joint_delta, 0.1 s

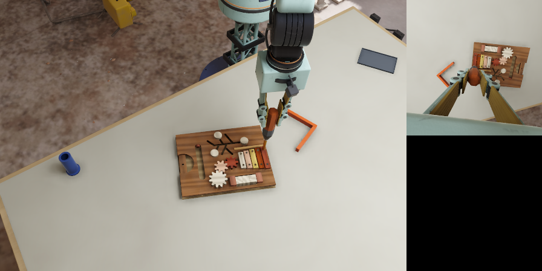R joints 34 48 106 1 25 -8, 660 -427 220, 2 0 -100, -46 -89 -1, 33. Torso joints 295. Base. Camera 1098 -936 1103, -47 29 -83, 54 84 -1

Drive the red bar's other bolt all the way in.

R499500499497503503467 B500500500
